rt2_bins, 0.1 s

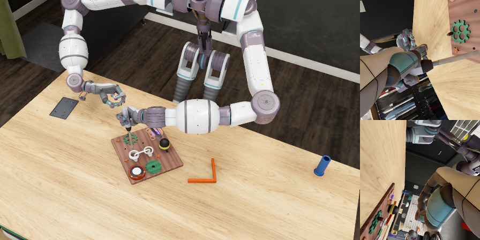R 481 -214 890, 40 89 -22, -90 43 12, 0, tips 24 48 133, 28 65 136, 9 54 85. L 658 -141 953, 54 -74 -41, 84 51 19, 0, tips 83 -118 98, 31 -42 81, 7 -45 72. Base. Camera 1550 543 2149, -64 -26 -72, -43 90 5

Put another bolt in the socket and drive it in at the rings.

0 128 128 128 128 128 128 255 128 128 128 128 128 128 128 128 128 121 118 139 121 135 123 255 128 128 128 128 128 128 128 128 128 128 128 128
